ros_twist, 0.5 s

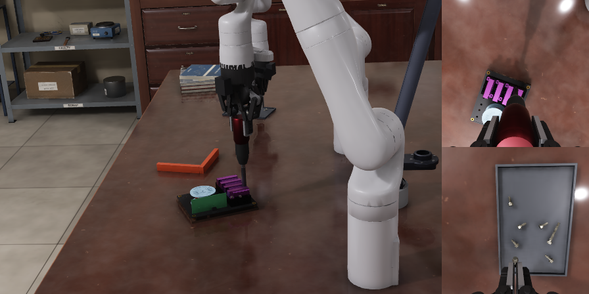R 323 -626 813, -2 4 -100, -32 -95 -4, 1. L 326 7 964, 0 -2 -100, -71 70 -1, 38. Camera 175 1571 1524, 12 -92 -36, -99 -10 -7

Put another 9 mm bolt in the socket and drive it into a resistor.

right_twist: {linear: {x: 0.022, y: 0.207, z: 0.016}, angular: {x: 0.40, y: 0.01, z: 0.85}}
right_gripper: {position: 0.000}
left_twist: {linear: {x: 0.000, y: 0.000, z: 0.000}, angular: {x: 0.00, y: 0.00, z: 0.00}}
left_gripper: {position: 0.028}
